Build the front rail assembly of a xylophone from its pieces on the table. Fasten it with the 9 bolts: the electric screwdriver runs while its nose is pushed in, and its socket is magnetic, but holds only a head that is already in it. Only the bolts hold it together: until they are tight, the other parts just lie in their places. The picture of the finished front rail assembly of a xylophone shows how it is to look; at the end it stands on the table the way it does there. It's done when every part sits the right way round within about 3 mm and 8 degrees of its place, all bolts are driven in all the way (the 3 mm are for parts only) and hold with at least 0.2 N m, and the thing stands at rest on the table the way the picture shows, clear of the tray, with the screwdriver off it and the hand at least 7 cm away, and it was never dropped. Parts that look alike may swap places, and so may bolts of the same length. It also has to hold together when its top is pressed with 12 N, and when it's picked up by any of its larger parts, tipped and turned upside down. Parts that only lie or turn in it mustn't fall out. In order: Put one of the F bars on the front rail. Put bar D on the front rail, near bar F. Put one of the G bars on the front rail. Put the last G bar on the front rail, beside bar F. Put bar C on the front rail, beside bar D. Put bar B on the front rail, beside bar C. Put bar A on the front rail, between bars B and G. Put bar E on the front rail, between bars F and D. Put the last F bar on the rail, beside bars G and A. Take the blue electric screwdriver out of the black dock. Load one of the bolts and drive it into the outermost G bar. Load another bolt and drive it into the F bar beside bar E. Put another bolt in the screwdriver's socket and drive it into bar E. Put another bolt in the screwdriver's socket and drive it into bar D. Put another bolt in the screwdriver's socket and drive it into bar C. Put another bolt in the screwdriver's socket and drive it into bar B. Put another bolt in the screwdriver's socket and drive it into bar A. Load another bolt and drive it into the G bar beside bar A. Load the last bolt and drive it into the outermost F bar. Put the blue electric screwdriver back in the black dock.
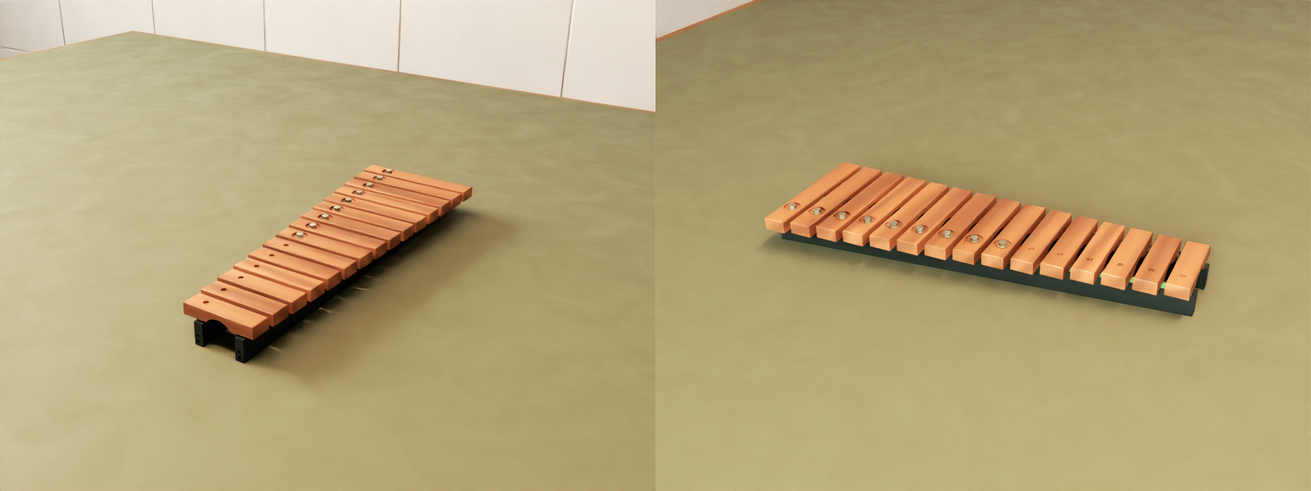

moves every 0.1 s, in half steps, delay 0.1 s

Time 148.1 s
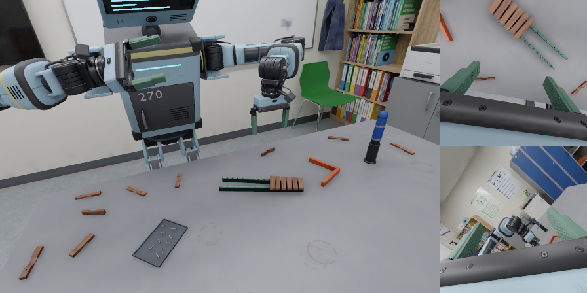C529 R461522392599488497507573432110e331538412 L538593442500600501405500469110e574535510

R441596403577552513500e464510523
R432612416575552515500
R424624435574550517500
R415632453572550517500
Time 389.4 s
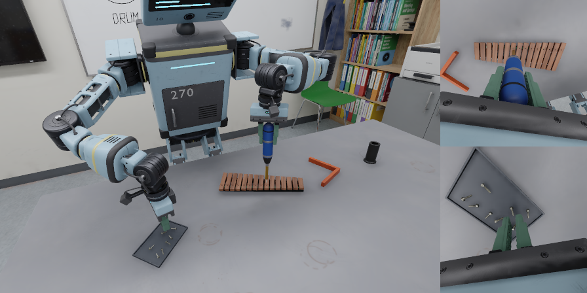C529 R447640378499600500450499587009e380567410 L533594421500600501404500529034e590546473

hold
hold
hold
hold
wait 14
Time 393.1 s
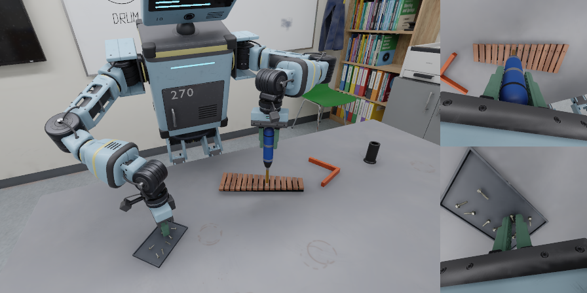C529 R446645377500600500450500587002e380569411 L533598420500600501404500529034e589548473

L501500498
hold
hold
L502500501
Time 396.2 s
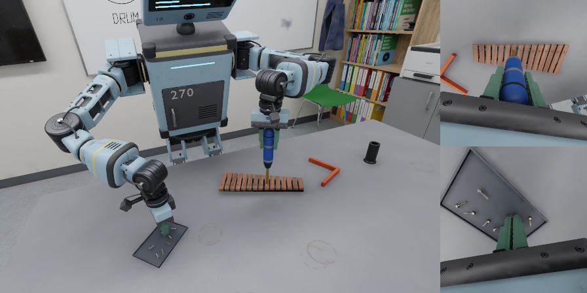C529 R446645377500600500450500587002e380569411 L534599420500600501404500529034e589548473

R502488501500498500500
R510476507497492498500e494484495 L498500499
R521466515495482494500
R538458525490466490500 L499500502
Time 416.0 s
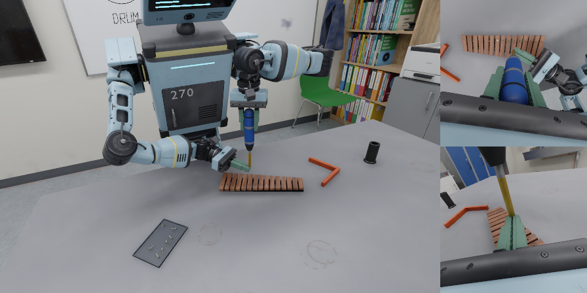C529 R519624426584514448447500415001e410589418 L518584426501600500404501529034e583541465

hold
hold
hold
hold
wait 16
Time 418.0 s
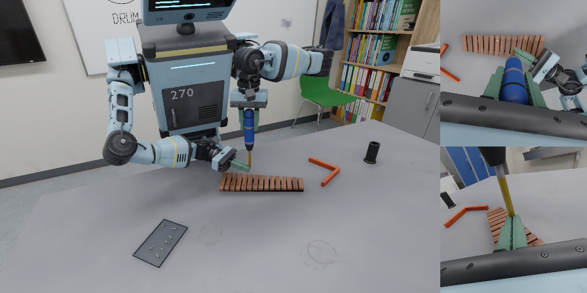C529 R519624426584514448447500415001e410589418 L518584426501600500404500529034e583541465

hold
hold
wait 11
R500500500500500500514
hold
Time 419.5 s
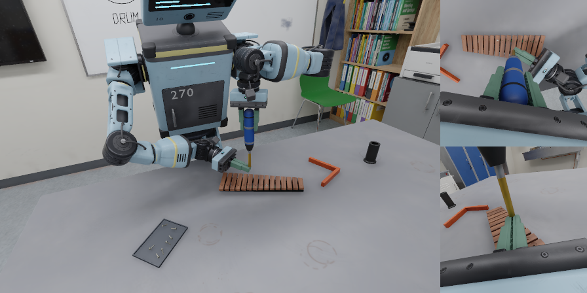C529 R519624426584514448447500415005e410589418 L518584426500600500404500529034e583541465

hold
hold
R499500502
R494500505
R486496509
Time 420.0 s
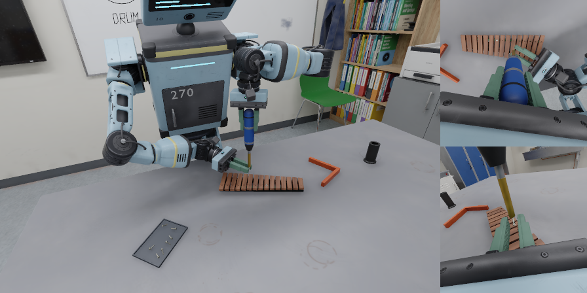C529 R519624427584514448447500415015e410590418 L518584426500600501404500529034e583541465

R476488510501496498500 L501498498
R465478507502488497500 L505500496
R460462498505478494500e439452468 L513506492
R457448488506468492500 L521510488
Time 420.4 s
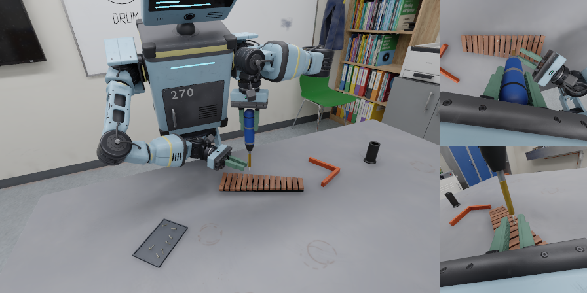C529 R512620428587514453452502412015e401584415 L519584426500600500404500529034e584542466

R456438478506460495500 L529514484
R454434472506454499500 L533518482
R453438466506454505500 L529522484
R451448465507458510500e412424503 L522524486
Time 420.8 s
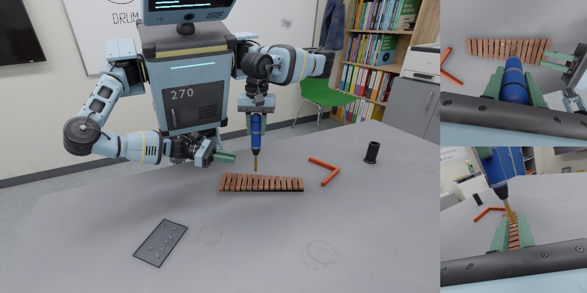C529 R503607423597513482481507402015e381565409 L525588422500600501404500529034e586544468

R459470471505470514500 L513516492
R471488479503480512500e457480511 L507510497
R478496482502486511500e464508519 L503506500e502496501
R481500479501490513500e459542532 L502506501
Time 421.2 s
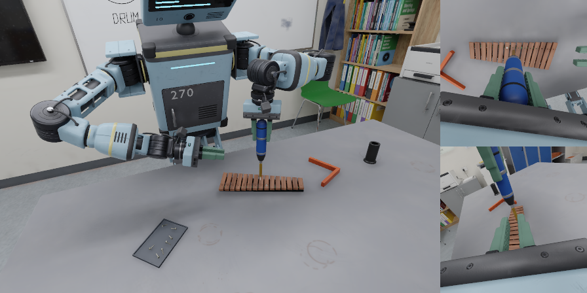C529 R495601418598522503500510401015e369560412 L528592421500600501404500529034e587545469

R475498480500490510500e462552539 L500504500
R471498482502488511500 L500508500
R456496468501480523500 L501506498
R434506448502476538497 L501506498
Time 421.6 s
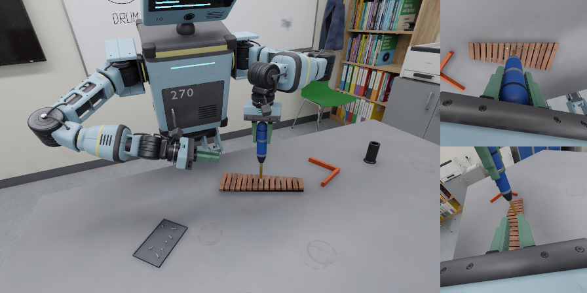C529 R489601413594531511508511401015e363565417 L528594421500600500404500529034e587546470

R420516437501480550507 L500504500
R416526435499486559500
R422544437498496565500
R429562441496504571497
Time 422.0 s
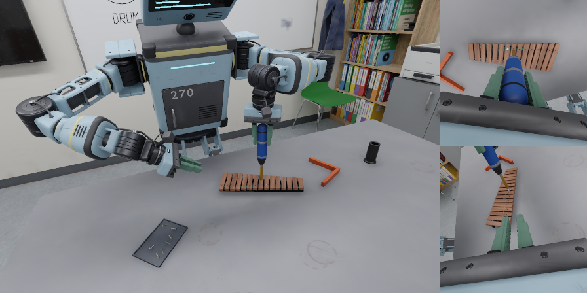C529 R472605399574564522516516403012e362552414 L528595420500600500404500529034e587546470

R434576448493512571506 L500498500
R439580451490518569500
R441584455486524567500
R443584456483528564500
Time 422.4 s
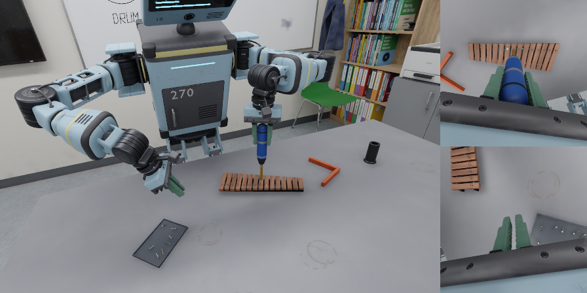C529 R459621388535593513498515401008e373546408 L528595420500600501404500529034e587546470

R455578463484526553500
R470566473487520538500
R482550487492512521500
R492532494496504509500
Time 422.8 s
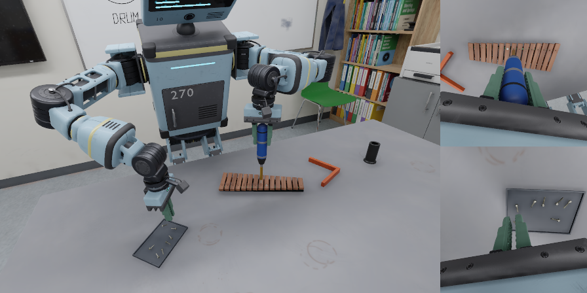C529 R450637381503600501478502402008e384548405 L528595420500600501404500529034e587546470

R497514498
hold
R502502501
hold
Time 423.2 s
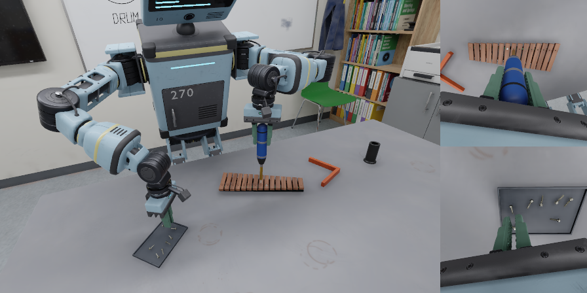C529 R450640381501600500478500403008e385549404 L528595420500600500404500529034e587546470

hold
hold
hold
hold
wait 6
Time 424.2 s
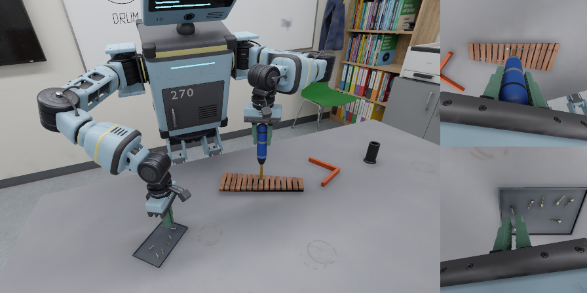C529 R450640381501600500478500403008e385549404 L528595420500600501404500529034e587546470

hold
hold
hold
hold
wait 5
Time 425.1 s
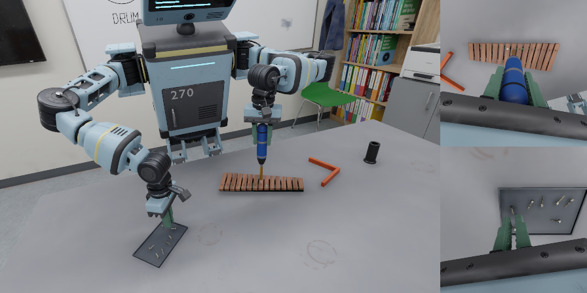C529 R450640381501600500478500403008e385549404 L528595420500600501404500529034e587546470

hold
hold
hold
hold
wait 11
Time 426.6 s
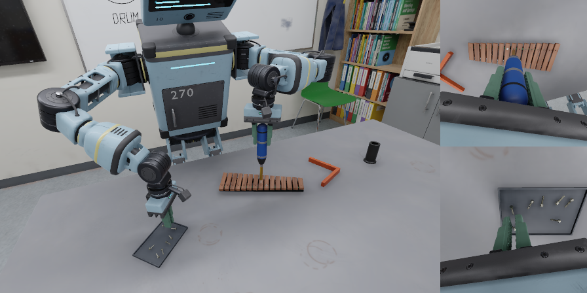C529 R450640381501600500478500403008e385549404 L528595420500600501404500529034e587546470

hold
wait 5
R502502501500502500500 L500502500
R503506500 L500506500
R506512499 L500508500
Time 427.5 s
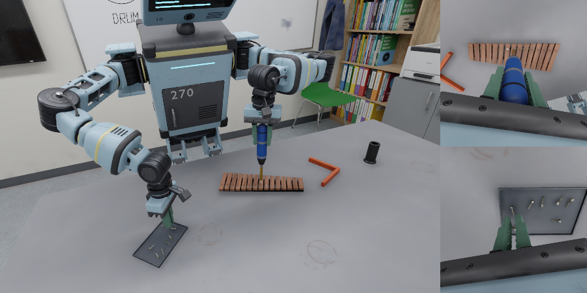C529 R450641381501600500477500403008e385549404 L528596420500600501404500529034e587547470

R507516497 L500510500
R504518498 L500508500
R501516498 L500504500
R500512500
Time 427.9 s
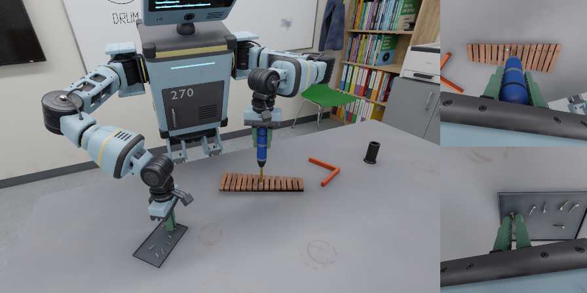C529 R451644381501600500477500403008e387552404 L528598420500600501404500529034e587548470

R500508500 L500500500
hold
R500500500500500500492 L502498501
hold
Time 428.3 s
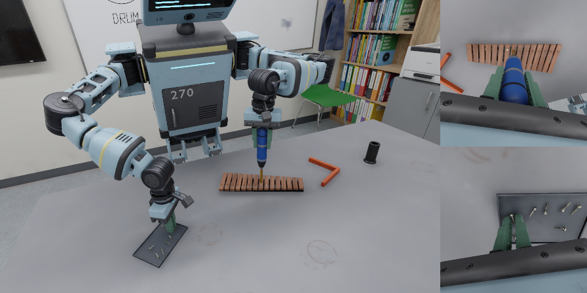C529 R451645381501600500477500403002e388552404 L528598420500600501404500529034e587548470

L498498503
L496498502
hold
L500498497
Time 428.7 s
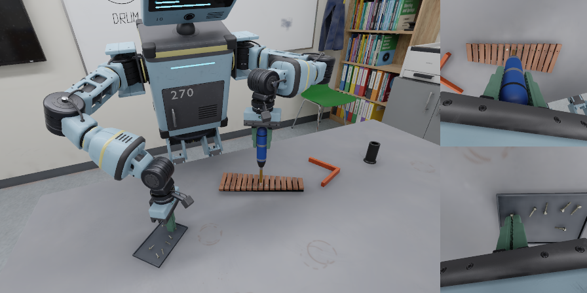C529 R451645381501600500477500403002e388552404 L528598421500600500404500529034e587548470

L501498496
hold
L500498500
L500500503
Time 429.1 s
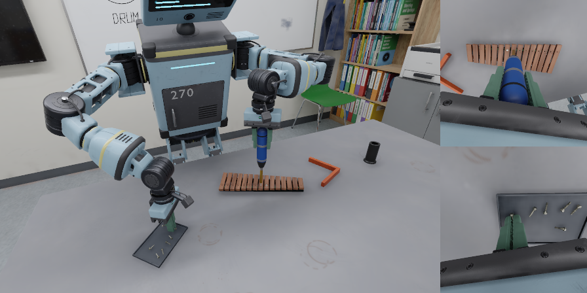C529 R451645381501600500477500403002e388552404 L528598420500600501404500529034e587548470

hold
hold
L500498500
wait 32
R502494501
R502488501 L500500500
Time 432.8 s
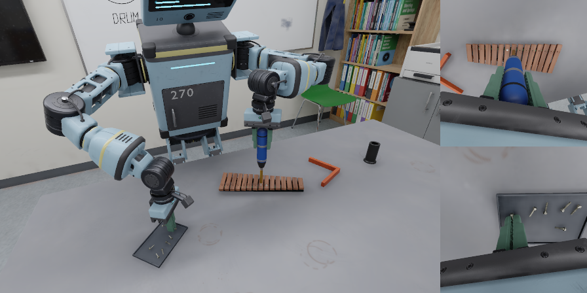C529 R451645381501600500477500403002e388552404 L528599420500600501404500529034e587548470

R510476507502496497500
R524466518505492489500 L499500502
R546458528508484481500 L497500500
R565456540511478471500 L500502500
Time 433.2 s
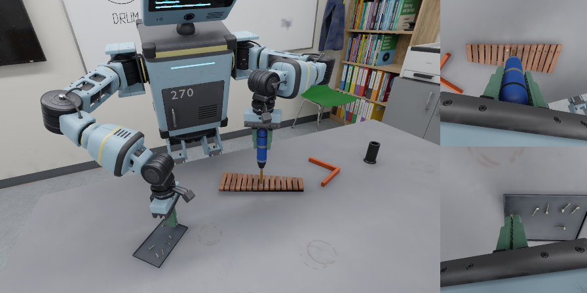C529 R455639383506600503481504402002e386550404 L528599420500600500404500529034e587548470

R581458551513472465500e497502500 L500502500
R589468557513470462500 L500502500
R594478561510470458500 L500502503
R591488561509472457500
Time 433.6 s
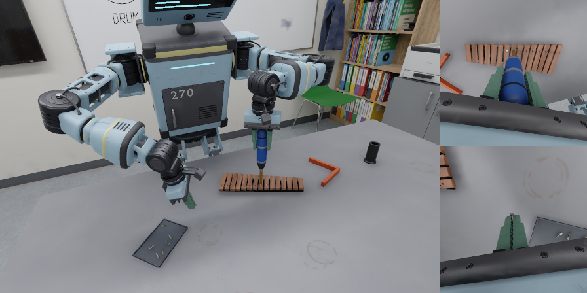C529 R473631395529594515505514401002e387553405 L528600420500600501404500529034e587549470

R593490562507472456500
R595492564506472455500e524548508 L497498500
R593492562503476455500
R588488559500478456500 L497498498
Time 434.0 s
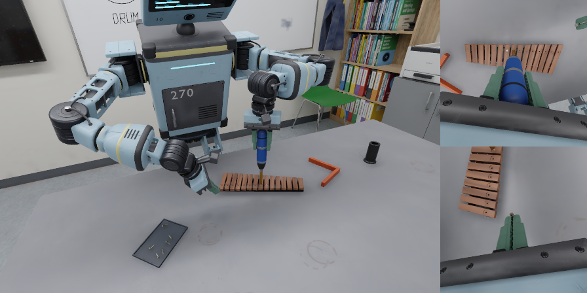C529 R493629408554579529530514406002e392563406 L528600421500600500404500529034e587549470

R580492553499482460500 L500500497
R575498549500484466500 L501498498
R566510542499488474500 L503498500
R553522533499494484500 L503500500
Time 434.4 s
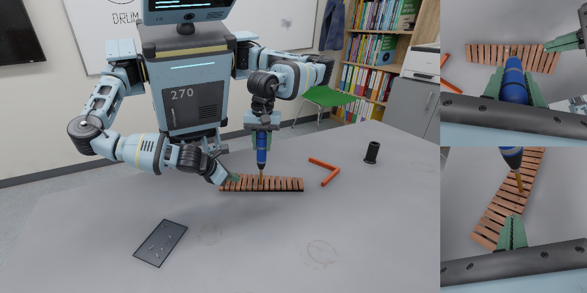C529 R510628420569562537545503411002e399576410 L528600420500600501404500529034e587549470

R540528524500498493500 L502500501
R530530517 L500500503
R520528510
R513522507 L496500502
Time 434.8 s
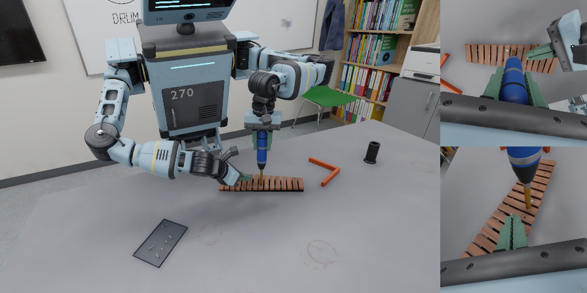C529 R519634425571559538547501412002e406581413 L528600421500600500404500529034e587549470

R506516505 L496500499
R501512498 L497502498
R500508497
R500506500 L500500500
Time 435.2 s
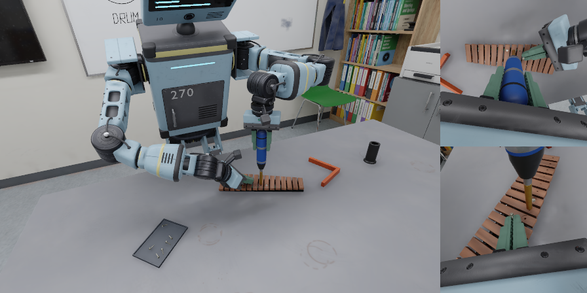C529 R520637425571559538547500412002e407583414 L528600420501600501404500529034e587549469

hold
R500506500500500500500
hold
hold
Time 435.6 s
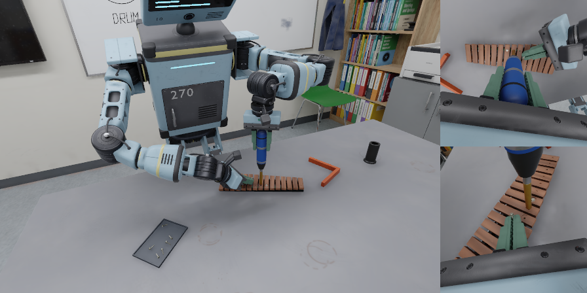C529 R520637425572558538547500412002e407583414 L528600421501600501404500529034e587549470

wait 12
L501504498
L501506498
L500510500
L500514500
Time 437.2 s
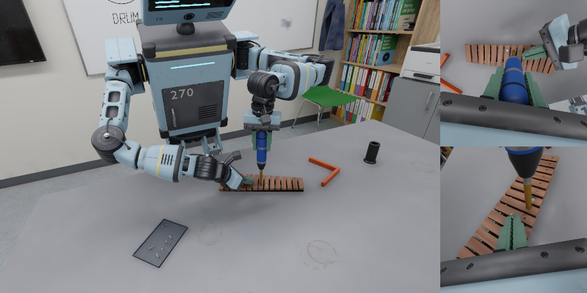C529 R520637425572558538547500412002e407583414 L528601420500600501404500529034e587549470

hold
L501510498
hold
L500510500
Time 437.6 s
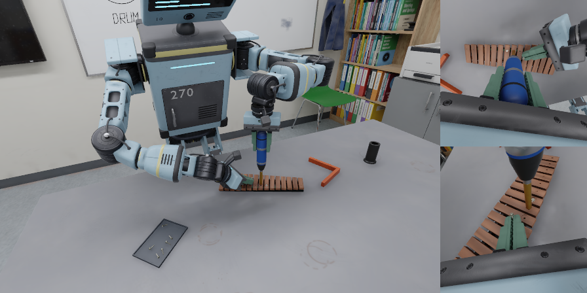C529 R520637425572558538547500412002e407583414 L528601420500600501404500529034e587550470

L500510500
hold
hold
hold
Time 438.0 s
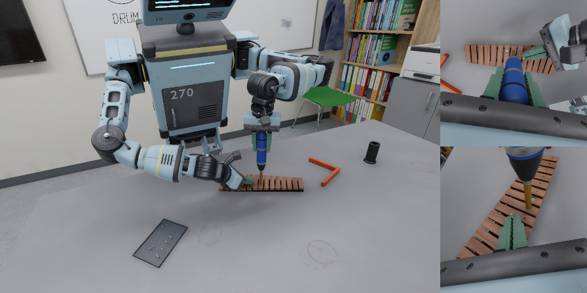C529 R520637425572558538547500412002e407583414 L528601420501600501404500529034e587550470

L500510500
hold
L500510500
hold
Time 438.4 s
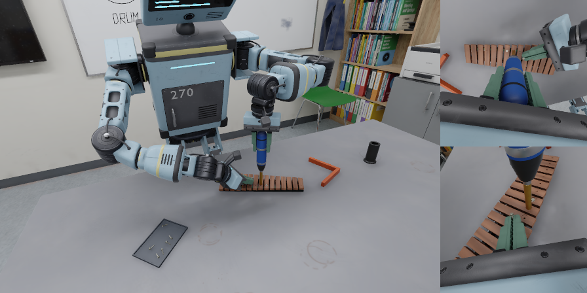C529 R520637425572558538547500412002e407583414 L528602420501600501404500529034e587550470

hold
L500510500
hold
hold
